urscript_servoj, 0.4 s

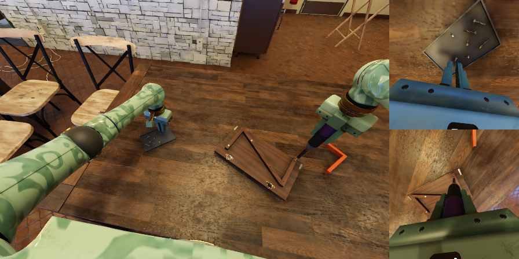R joints 59 52 -49 97 115 -128 -54, 483 -334 980, 0 0 -100, -71 -70 0, 33. L joints 53 19 -47 52 74 -99 38, 565 242 792, 0 0 -100, 22 98 0, 9. Torso joints 366. Base. Camera 130 12 1395, 60 10 -79, 16 -99 0
servoj([1.0338, 0.9112, -0.8611, 1.6987, 2.0133, -2.2356, -0.9356]) # right
rq_move(179) # right
servoj([0.9291, 0.3262, -0.8194, 0.9017, 1.2960, -1.7348, 0.6676]) # left
rq_move(234) # left
set_torso([0.366])
set_base([0.000, 0.000, 0.0000])

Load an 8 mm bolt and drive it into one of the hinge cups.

servoj([1.0178, 0.9069, -0.8535, 1.6866, 1.9906, -2.2206, -0.9586]) # right
rq_move(203) # right
servoj([0.9284, 0.3269, -0.8193, 0.9032, 1.2962, -1.7351, 0.6681]) # left
rq_move(233) # left
